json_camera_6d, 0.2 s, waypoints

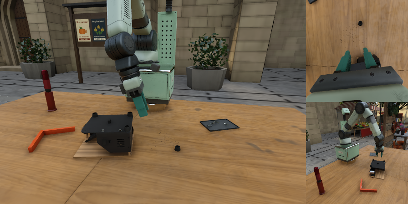R -34 29 579, 30 90 30, -2 32 -95, 40. Camera 353, 0 -95 -32
{"arm": {"position": [-0.034, 0.029, 0.579], "rotation": [0.952, -0.282, -0.118, -0.022, 0.321, -0.947], "gripper": 0.040}}

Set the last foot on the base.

{"arm": {"position": [0.057, 0.083, 0.573], "rotation": [0.987, 0.150, 0.061, 0.009, 0.323, -0.946], "gripper": 0.040}}
